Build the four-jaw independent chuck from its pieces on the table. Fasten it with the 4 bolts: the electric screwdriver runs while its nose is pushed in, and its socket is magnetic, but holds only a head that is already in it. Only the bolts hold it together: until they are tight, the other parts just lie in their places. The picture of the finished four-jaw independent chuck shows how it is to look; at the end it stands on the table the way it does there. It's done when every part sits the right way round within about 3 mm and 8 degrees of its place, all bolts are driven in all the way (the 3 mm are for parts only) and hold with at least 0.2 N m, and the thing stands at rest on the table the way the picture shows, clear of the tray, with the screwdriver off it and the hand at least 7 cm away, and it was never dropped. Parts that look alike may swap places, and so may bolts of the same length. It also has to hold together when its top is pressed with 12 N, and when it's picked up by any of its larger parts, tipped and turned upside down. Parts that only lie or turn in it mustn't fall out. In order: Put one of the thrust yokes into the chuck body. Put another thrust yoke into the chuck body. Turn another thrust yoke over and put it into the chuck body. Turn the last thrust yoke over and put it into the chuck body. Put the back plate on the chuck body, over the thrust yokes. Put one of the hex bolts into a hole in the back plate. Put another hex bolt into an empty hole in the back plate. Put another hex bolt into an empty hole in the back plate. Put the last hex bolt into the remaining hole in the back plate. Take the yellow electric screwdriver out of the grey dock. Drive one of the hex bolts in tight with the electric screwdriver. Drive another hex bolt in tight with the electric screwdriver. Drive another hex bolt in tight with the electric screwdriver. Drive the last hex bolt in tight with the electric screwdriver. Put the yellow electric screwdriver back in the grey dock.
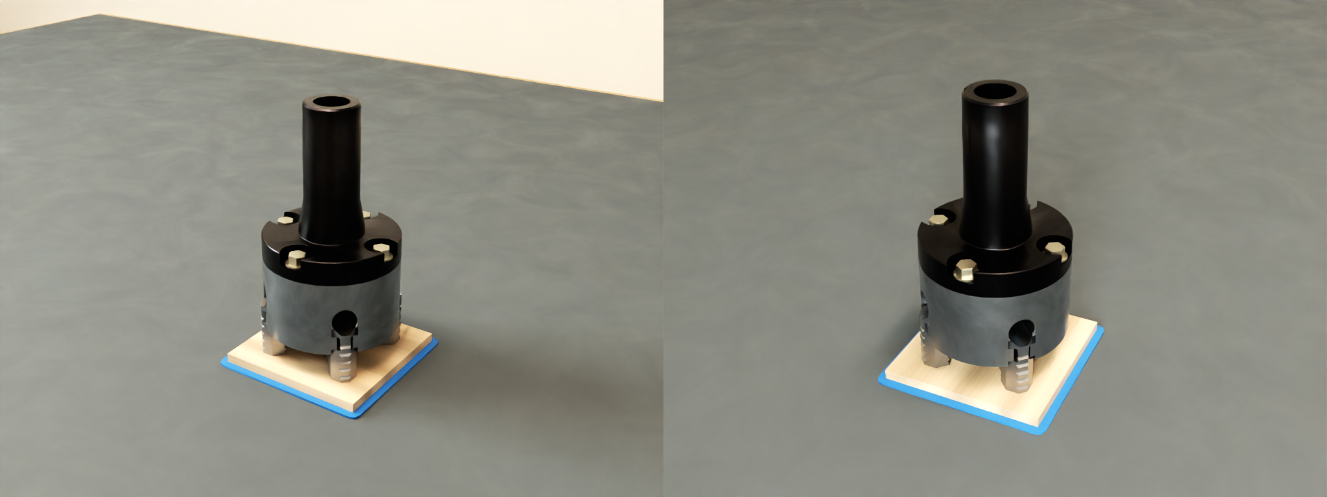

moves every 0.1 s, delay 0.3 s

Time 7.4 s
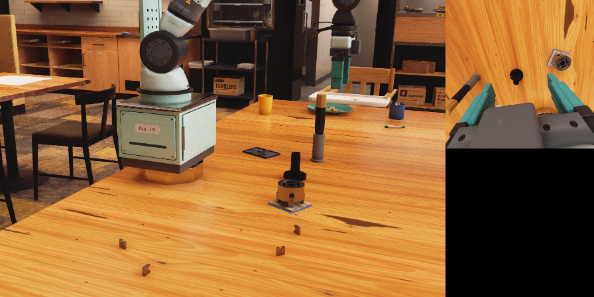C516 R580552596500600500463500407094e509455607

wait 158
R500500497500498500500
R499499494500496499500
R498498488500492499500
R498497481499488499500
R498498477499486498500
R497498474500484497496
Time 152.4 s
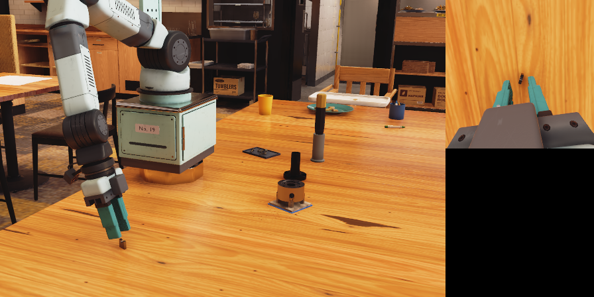C516 R446619498529595488462500407030e415493543

R501503500497517496500
R501504500497517496497
R500505500498513497500
R499505500498509498497
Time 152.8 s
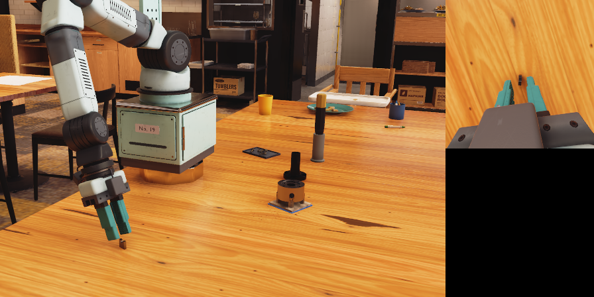C516 R447620498531592478442500418026e410494545

R500505500499505499500
R500506501
R500505500
hold
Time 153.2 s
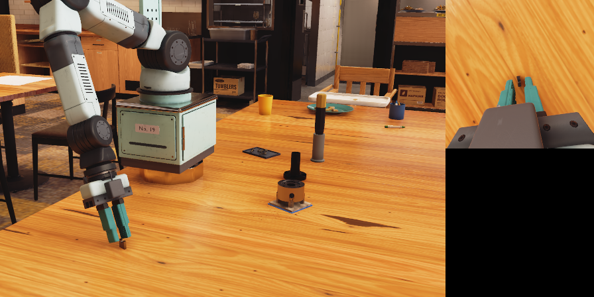C516 R447623498530591471430500428020e408496545

R501501500
R500500500500500500480
R500500500
hold
hold
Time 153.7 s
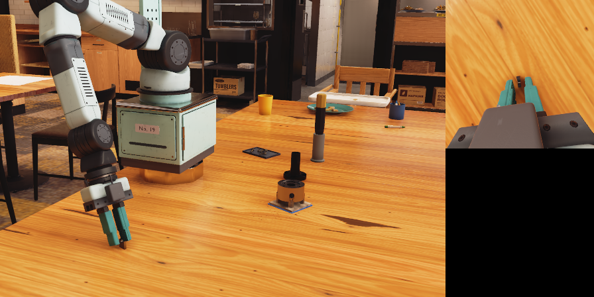C516 R447624498530591471430500428020e408497544

hold
hold
hold
hold
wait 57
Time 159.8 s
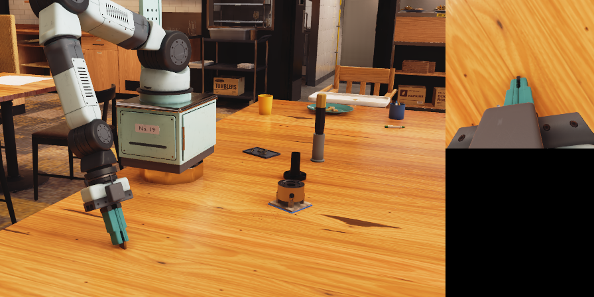C516 R447624498530591471430500428004e408497544

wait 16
R500499500
R500496500
R502492501
R506486501502499502500
R511481503505497505500
R516477506507495508500
R521476509509495510500
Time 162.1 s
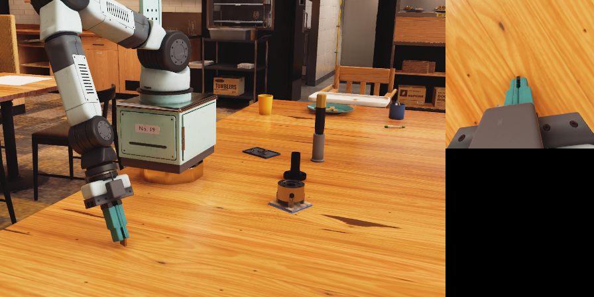C516 R448620498529591472431500428004e411493545

R526475511511494512500
R527478512511494513500
R527481512511493514500
R526485513510493514500
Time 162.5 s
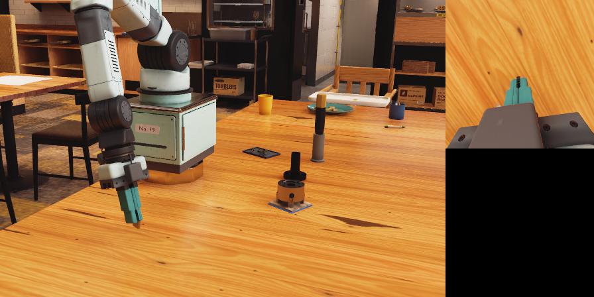C516 R457610502518597486437500423004e436478542

R525488513510494514500
R524491514510494514500
R523493515509493515500
R522495516508493515500
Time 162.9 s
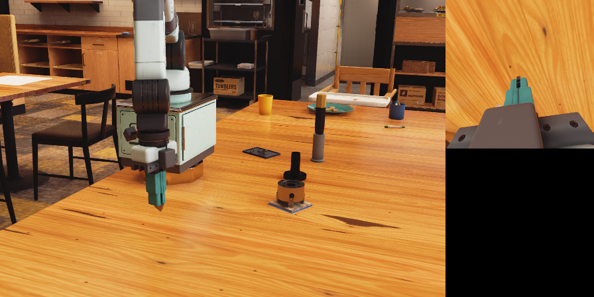C516 R468603508498600501444500417004e466472544

R523497517509494515500
R522498516508494515500
R521500517508493515500
R519502517507494515500
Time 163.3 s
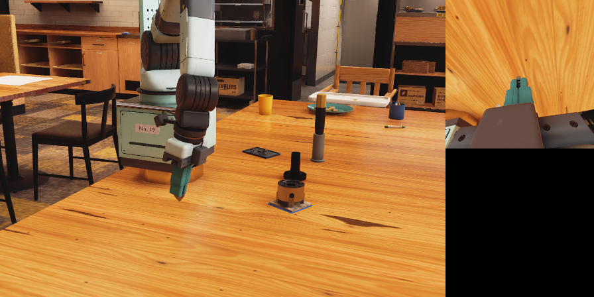C516 R478600515475596513453500412004e488474548

R519504518507494515500
R518505519507493515500
R516507520506493515500
R515509520505494515500
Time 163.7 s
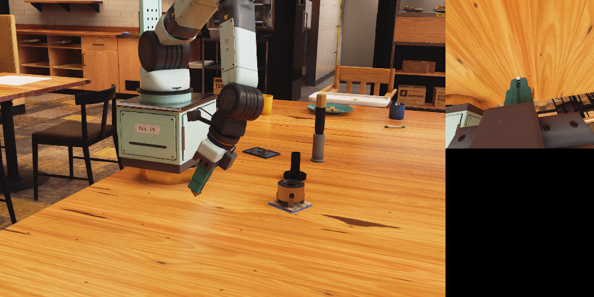C516 R487601522452586520462500408004e505481553

R516512520505494516500
R515515519505494516500
R514518520505494516500
R513520520504494516500
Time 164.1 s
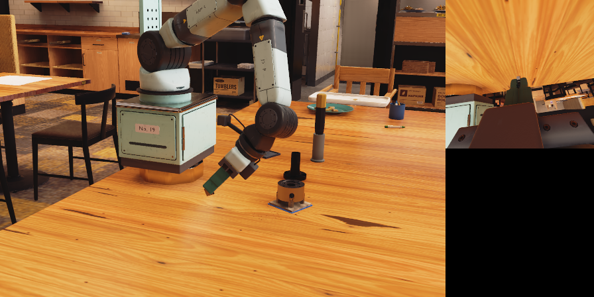C516 R494605531431570520471500404004e520493558

R511523519504494515500
R508523515503495512500
R506520512502496508500
R504515508501498505500
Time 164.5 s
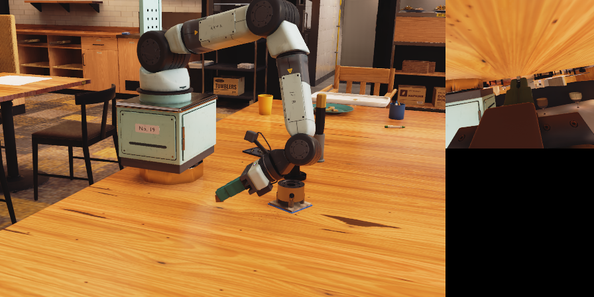C516 R500614540415550517480500402004e532512563

R502510503500499502500
R501505500
hold
R500500500
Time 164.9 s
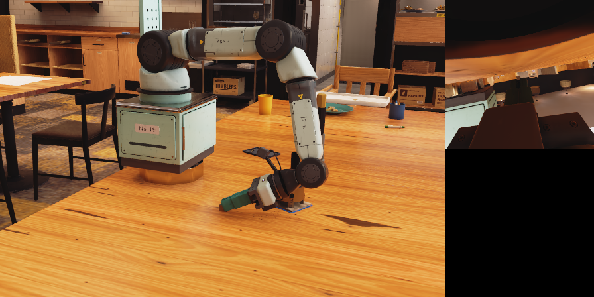C516 R501621543410542514484500401004e536523566

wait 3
R500501500
R500502500
R500502500
R500502500
R500502500
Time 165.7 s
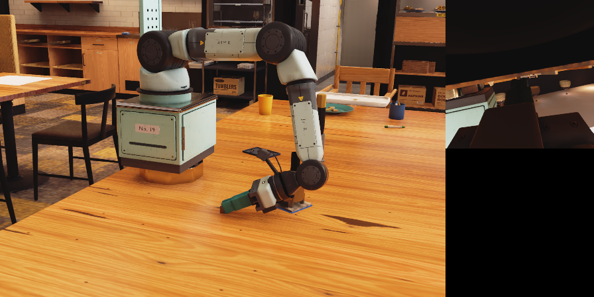C516 R501621543411542514484500401004e536523566

R500502500
R500502500
R500502500
R500500500
